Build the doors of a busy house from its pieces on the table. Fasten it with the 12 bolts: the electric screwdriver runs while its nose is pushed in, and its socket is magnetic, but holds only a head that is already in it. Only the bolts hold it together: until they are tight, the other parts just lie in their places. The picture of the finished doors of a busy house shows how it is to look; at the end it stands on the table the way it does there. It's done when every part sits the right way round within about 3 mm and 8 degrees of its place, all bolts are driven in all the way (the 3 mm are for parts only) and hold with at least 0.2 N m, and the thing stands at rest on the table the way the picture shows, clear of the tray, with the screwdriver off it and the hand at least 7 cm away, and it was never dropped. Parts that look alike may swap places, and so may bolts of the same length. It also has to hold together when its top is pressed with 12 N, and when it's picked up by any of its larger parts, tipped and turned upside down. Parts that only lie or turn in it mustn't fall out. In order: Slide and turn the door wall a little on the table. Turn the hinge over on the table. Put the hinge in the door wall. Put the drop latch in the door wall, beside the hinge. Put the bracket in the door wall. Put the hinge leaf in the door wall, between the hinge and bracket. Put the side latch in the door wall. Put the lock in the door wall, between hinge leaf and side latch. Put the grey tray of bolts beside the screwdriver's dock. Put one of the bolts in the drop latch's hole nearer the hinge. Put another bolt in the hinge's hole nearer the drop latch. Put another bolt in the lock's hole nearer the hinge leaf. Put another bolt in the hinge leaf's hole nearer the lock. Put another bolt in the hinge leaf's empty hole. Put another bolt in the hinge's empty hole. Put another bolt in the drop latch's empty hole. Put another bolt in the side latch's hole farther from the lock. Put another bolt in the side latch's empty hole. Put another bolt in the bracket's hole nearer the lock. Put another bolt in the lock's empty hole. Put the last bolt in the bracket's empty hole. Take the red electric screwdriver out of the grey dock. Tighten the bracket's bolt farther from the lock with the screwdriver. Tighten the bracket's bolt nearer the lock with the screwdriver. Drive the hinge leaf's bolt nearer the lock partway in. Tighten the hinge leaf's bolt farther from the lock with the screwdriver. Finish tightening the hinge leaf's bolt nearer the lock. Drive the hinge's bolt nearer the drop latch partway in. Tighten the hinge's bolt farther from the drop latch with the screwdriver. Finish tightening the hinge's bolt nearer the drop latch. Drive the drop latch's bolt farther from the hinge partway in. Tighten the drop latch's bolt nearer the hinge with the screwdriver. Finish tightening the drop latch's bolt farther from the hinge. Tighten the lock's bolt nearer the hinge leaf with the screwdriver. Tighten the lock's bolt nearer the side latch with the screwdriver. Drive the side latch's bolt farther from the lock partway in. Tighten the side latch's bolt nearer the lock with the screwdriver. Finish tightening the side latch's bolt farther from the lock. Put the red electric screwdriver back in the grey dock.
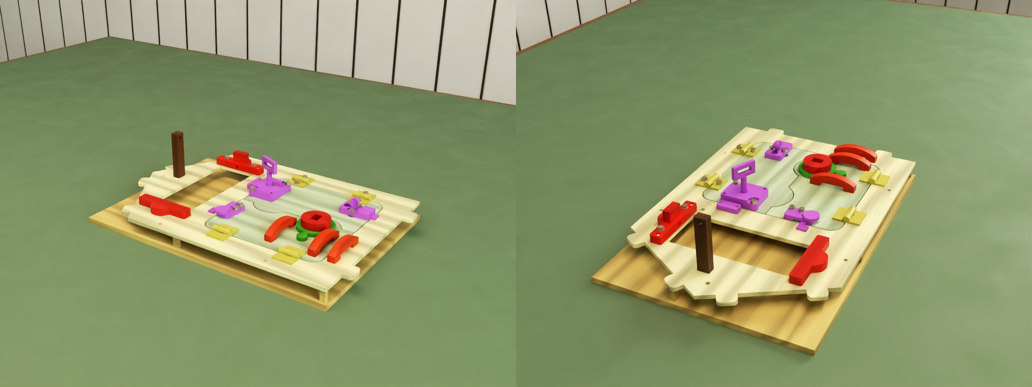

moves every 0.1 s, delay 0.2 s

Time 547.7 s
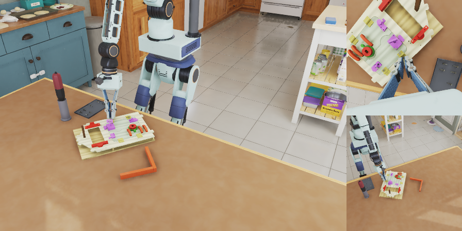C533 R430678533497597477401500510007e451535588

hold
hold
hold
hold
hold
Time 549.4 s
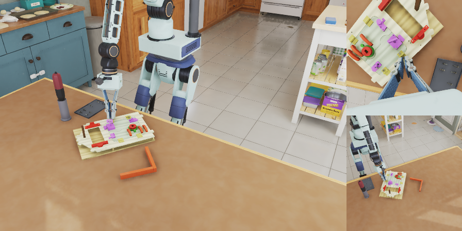C533 R430679533497597478401500510007e451535588

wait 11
R499500500
R499500500501500499500
R499500501
hold
R499500500500500499500
hold
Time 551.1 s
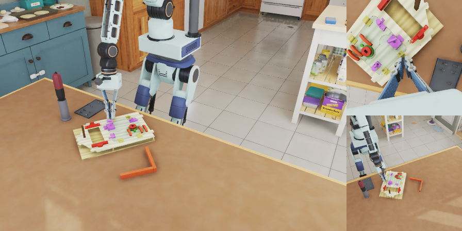C533 R429679533498598478401500510007e450535588

hold
hold
hold
hold
hold
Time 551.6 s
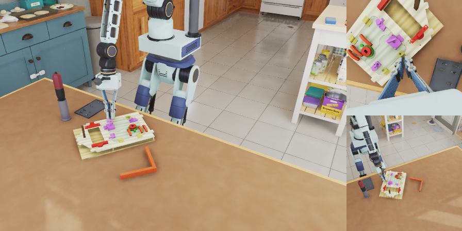C533 R429679533499598478401501510007e449535588

hold
hold
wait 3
R501500500499500501500
hold
R501500500499500501500
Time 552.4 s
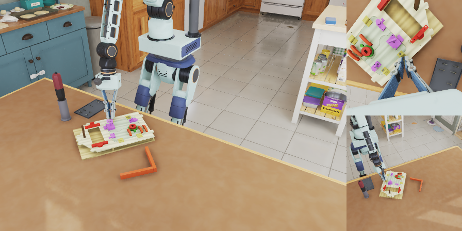C533 R429679533499598478401501510007e449535588

R500500500
hold
hold
hold
hold
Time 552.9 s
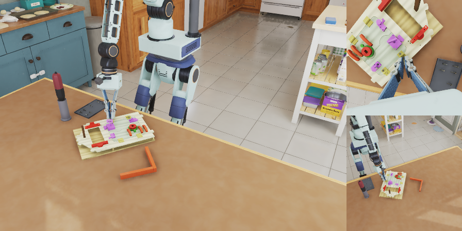C533 R429679533498597477401500510007e450535588

hold
hold
hold
hold
hold
hold
hold
hold
R500501500
R500502500
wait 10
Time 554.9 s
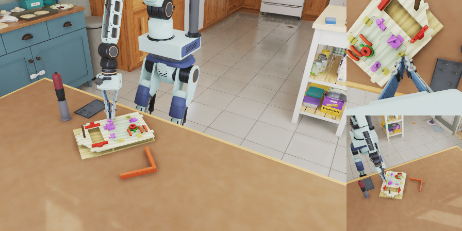C533 R429679533498597477401500510007e450535588

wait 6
R500500500500500500503
hold
R500499500
R500496500
R500494501
R500492501
R500491501500500500515
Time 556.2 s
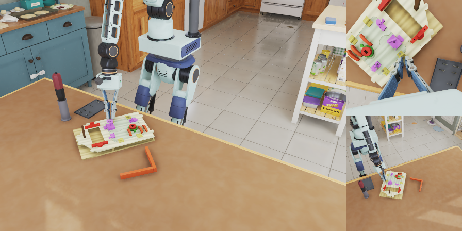C533 R429678533498597477401500510009e450534589

R500492500
R500494500
R500497500
hold
hold
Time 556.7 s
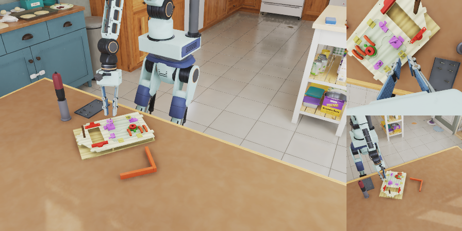C533 R430674533498597477401500510024e451532590

hold
hold
hold
hold
hold
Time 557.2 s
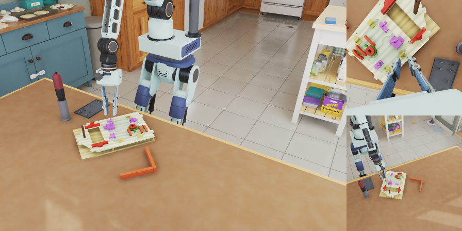C533 R429674533498597477401500510024e452531591

hold
hold
hold
hold
hold
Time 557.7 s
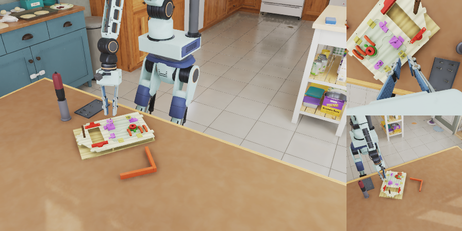C533 R429674533498597477401500510024e452531591

hold
hold
hold
hold
hold
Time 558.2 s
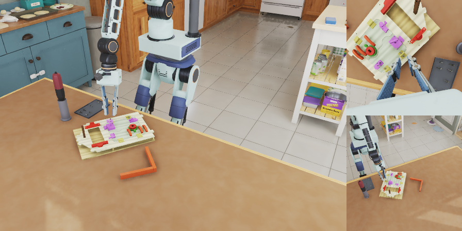C533 R429674533498597477401500510024e452531591

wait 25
R500499500
R500495500
R499490500500501499516
R497487502499504497500
R495486505498507495500
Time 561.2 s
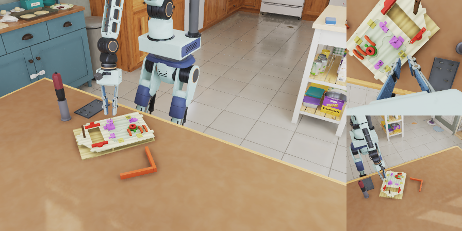C533 R429673533498597477401500510024e452531591

R492489509497510492500
R490491510497513490500
R489493510497514489500
R490494510497515488500
R490496511498515488500
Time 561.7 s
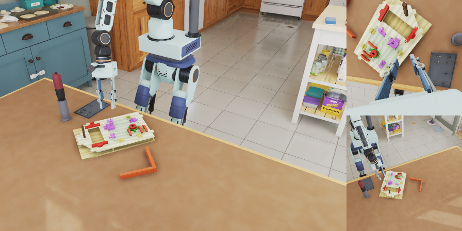C533 R426667537505596473404512525040e445527600

R490497511498514489500
R491498511498514488500
R491499512499514488500e486505514
R490499511500513488500
R490499511500513488500
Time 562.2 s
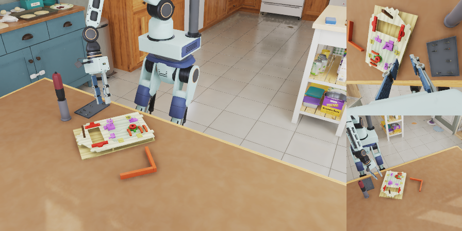C533 R420664543518592466422535552040e433528611

R489500511500514487500
R490500510500514487500
R491501510501513488500
R491501510501513488500
R490501510501513487500
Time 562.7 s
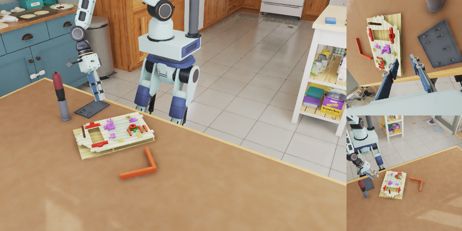C533 R414664548529587460445549568040e427531616

R490502510502512486500
R490502510502512486500
R491503510502512487500
R491503511503512487500
R490503511503512486500
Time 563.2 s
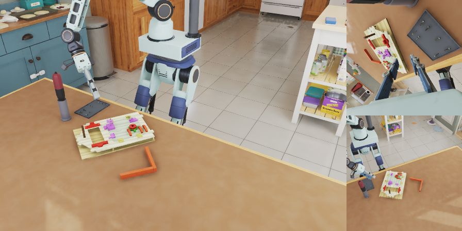C533 R408665554541579455480556580040e418538620

R491503511503511486500
R490503512504511486500
R490503511504511486500
R489503510504511486500
R489504510505510486500
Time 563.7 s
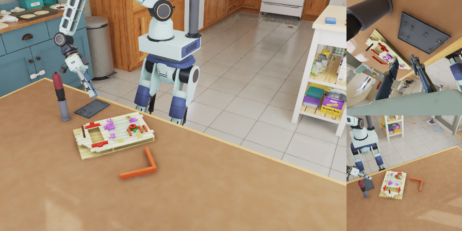C533 R403666561550571450513551585040e411546622

R490505510505510485500
R492506509505509485500
R492506510505509486500
R491507510506509486500
R491508510506509485500
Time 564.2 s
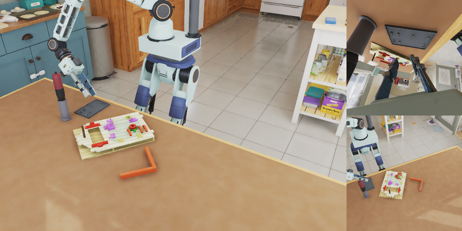C533 R397669566559561446541535584040e405557624

R491509510506508485500
R491509510506507486500
R492509508505506488500
R494509507504505491500
R496510505503504493500
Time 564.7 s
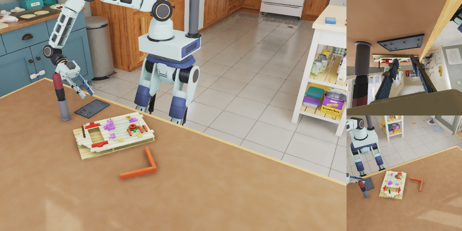C533 R393673571565551444559513580040e400568625

R497510503502503495500
R498510501501501497500
R499508500501501499500
R500505500
hold
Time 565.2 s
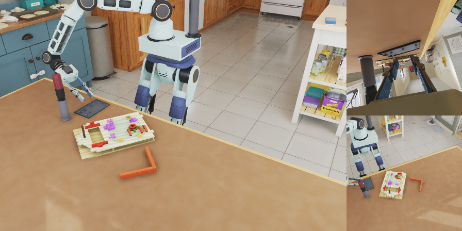C533 R390679574568546442564501576040e397578626

hold
hold
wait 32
R500500500500500500470
R501501499
R502503499500499500500
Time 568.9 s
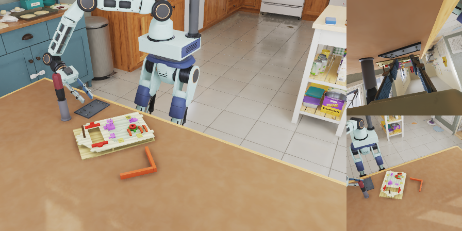C533 R390680574567546442565501576040e397578626

R502504499
R502504499
R502504499
R502504499
R502504498
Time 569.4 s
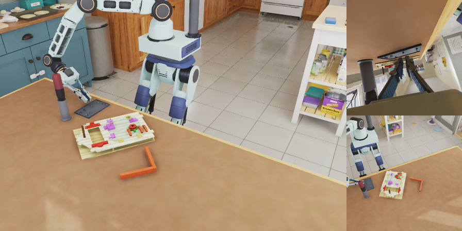C533 R391681573568546443564501577010e397580626

R503504498500499500500
R503504499
R502504499
R502504499
R502504498
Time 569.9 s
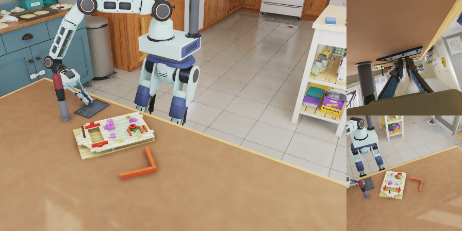C533 R393684572568546443564501577010e397581625

R502504498
R502503498
R501502499
hold
hold
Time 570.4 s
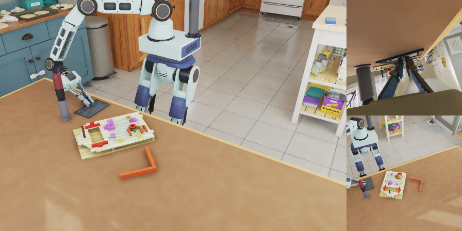C533 R394686571568546443564501577010e397583624

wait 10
R501500500
R501501500
R501501500
R501502500
hold
R501502499
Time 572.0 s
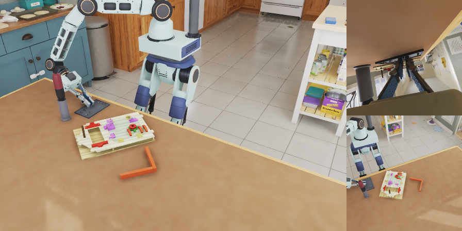C533 R394686572568546443564501577010e397583625

hold
R501501500
hold
R501502500500500500497
hold
R501501500500500500497
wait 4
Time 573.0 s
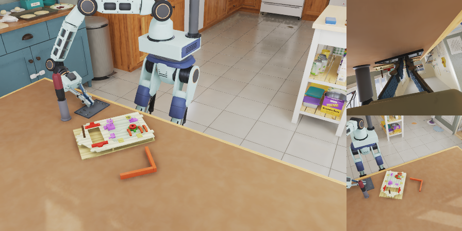C533 R394686572568546443564501577007e397583625

hold
R500501499501500500497
hold
hold
Re498501509
hold
